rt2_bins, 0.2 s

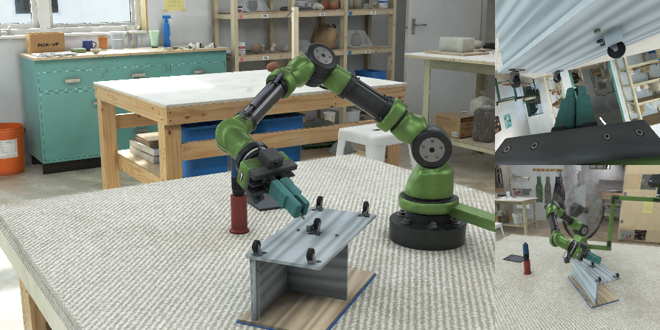R 454 165 190, -12 90 -43, -99 -10 7, 6. Camera 1087 1149 540, -46 -85 -23, -88 48 -2

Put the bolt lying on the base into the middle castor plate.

0 145 128 153 92 130 90 255
